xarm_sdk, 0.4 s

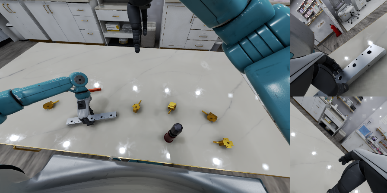R 496 58 383, 0 0 -100, 100 0 0, 96, tips 15 -12 123, 21 106 124, 4 106 125. L 340 329 24, 0 -1 -100, 97 26 0, 30, tips 15 -24 124, 22 -68 126, 4 -69 125. Base. Camera 161 7 538, 57 6 -82, 10 -100 0
right.set_servo_cartesian([495.9, 58.1, 383.1, -179.9, 0.2, 90.0])
right.set_gripper_position(850)
right.move_thumb(15.0, -11.9, 123.1)
right.move_index(21.2, 105.6, 124.3)
right.move_middle(4.0, 106.1, 125.3)
left.set_servo_cartesian([340.4, 328.5, 24.1, 179.8, 0.4, 104.9])
left.set_gripper_position(265)
left.move_thumb(15.4, -23.8, 124.2)
left.move_index(21.7, -68.3, 125.8)
left.move_middle(4.1, -69.1, 125.2)
base.move(0.0, 0.0, 0.0)

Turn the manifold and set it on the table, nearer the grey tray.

right.set_servo_cartesian([495.8, 57.9, 383.1, -179.9, 0.2, 90.0])
left.set_servo_cartesian([339.7, 327.2, 20.7, 179.8, 0.4, 104.9])
left.set_gripper_position(134)
left.move_thumb(18.2, -51.2, 115.1)
left.move_index(20.4, -48.2, 118.5)
left.move_middle(4.4, -58.9, 121.8)
